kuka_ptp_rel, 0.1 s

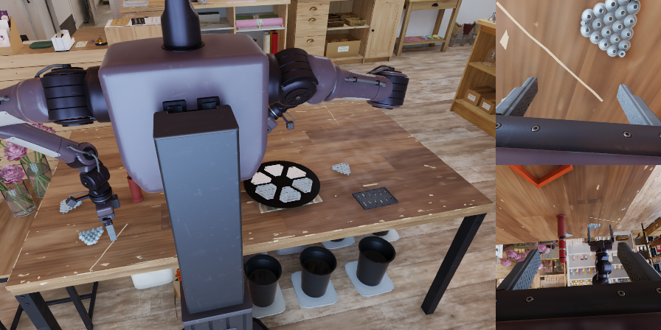R joints 29 74 -45 111 -56 25 31, 399 -177 1044, 0 77 -64, -100 0 0, 100. L joints 66 64 -121 107 -40 -23 46, 298 306 816, 0 0 -100, 98 20 0, 104. Torso joints 871. Base. Camera -610 21 1644, 80 -17 -58, -21 -98 -1

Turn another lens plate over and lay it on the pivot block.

R: PTP_REL {A1 -0.06, A2 0.09, A3 0.01, A4 0.02, A5 0.06, A6 0.07, A7 -0.03}
L: PTP_REL {A1 0.00, A2 0.00, A3 0.00, A4 0.07, A5 -0.02, A6 -0.07, A7 0.05}
SET_base({forward 7.6, left 19.5, turn_left 0.01})
